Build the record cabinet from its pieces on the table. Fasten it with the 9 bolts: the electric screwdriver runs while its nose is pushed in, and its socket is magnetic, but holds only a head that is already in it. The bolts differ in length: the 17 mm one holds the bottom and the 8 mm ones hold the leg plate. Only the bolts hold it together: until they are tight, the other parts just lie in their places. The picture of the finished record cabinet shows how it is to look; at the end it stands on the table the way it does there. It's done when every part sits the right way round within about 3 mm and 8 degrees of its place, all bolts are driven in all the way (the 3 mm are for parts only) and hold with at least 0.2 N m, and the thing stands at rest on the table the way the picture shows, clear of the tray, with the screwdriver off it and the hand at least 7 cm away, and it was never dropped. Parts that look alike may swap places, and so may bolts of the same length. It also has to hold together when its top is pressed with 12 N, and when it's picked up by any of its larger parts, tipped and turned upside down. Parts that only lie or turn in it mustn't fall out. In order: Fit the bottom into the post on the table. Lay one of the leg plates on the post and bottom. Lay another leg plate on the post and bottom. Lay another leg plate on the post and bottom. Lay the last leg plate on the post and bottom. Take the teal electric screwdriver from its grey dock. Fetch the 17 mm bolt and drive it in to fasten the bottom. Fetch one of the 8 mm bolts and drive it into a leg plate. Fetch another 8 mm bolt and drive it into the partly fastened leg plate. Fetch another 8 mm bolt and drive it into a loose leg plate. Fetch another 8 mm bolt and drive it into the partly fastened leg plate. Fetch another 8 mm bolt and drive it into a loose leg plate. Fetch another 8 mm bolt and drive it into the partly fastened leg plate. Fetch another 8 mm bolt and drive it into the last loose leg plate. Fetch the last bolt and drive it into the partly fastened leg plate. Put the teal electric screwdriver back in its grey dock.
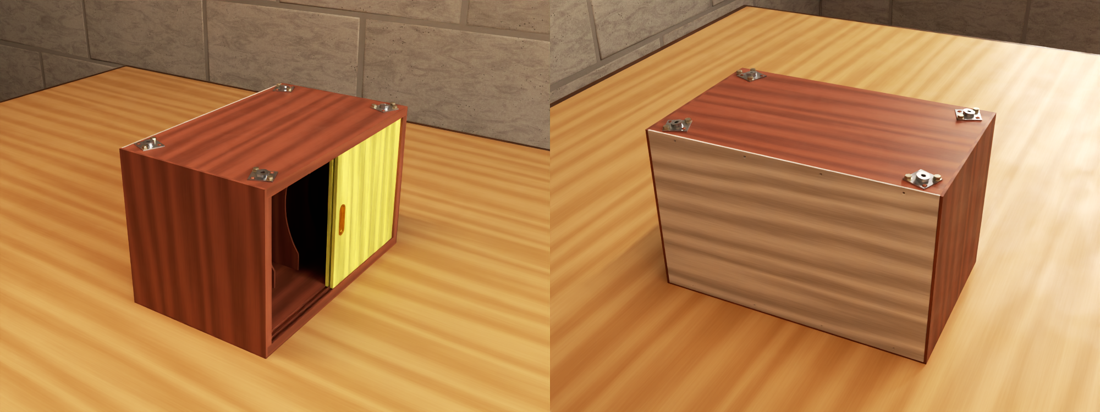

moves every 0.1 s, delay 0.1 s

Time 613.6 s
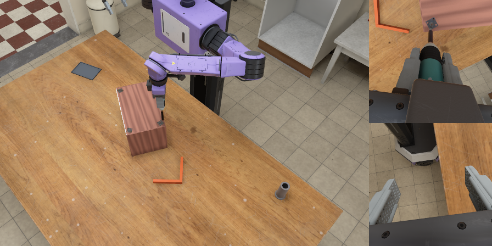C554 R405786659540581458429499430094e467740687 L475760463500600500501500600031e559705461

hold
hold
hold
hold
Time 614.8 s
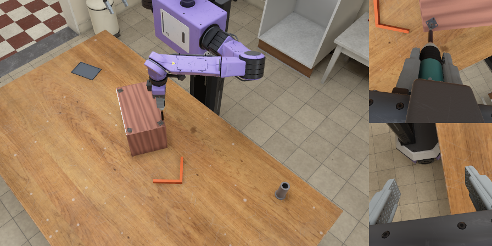C554 R405786660540582459428500430094e467740687 L475760463500600500501500600031e559705461

hold
hold
hold
hold
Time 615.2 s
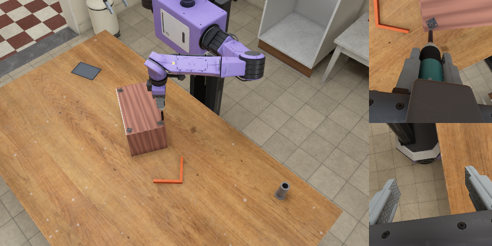C554 R405786660540582459428500430094e467740687 L475760463500600500501500600031e559705461

hold
hold
hold
hold
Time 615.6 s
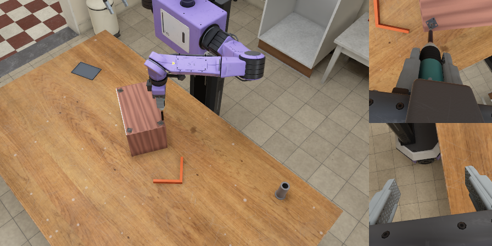C554 R405786660540582459428500430094e467740687 L475760463500600500501500600031e559705461

hold
hold
hold
hold
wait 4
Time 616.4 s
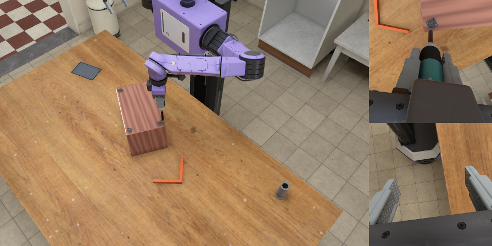C554 R405786660540582459428500430094e467740687 L475760463500600500501500600031e559705461

hold
hold
hold
hold
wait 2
